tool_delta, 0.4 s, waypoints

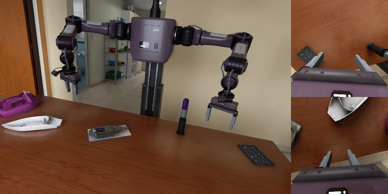R -413 320 933, -2 98 21, -92 -10 38, 50. L 392 349 717, -1 100 0, -74 -1 67, 102. Base. Camera 493, 3 32 95, 100 -8 0

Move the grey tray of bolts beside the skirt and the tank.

R500500500500500500501 L433392549501500446508 B500500500
